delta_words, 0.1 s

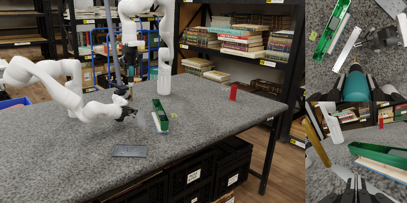R -95 541 1226, 54 31 78, 77 20 -61, 2. L -112 339 1272, 0 100 0, -79 0 -62, 37. Camera 628, 0 37 93, 100 -1 0

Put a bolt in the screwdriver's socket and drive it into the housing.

R right 0 close 1 L right 1 up 1 tipaway 0 close 10
